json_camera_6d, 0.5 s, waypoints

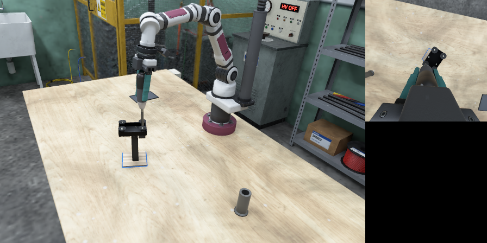R -146 -93 985, -17 89 41, -61 -43 67, 36. Camera 728, 6 -86 -50
{"arm": {"position": [-0.146, -0.093, 0.985], "rotation": [-0.776, 0.138, -0.615, -0.607, -0.426, 0.671], "gripper": 0.036}}

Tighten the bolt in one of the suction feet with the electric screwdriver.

{"arm": {"position": [-0.147, -0.086, 0.989], "rotation": [-0.776, 0.139, -0.615, -0.608, -0.426, 0.670], "gripper": 0.000}}
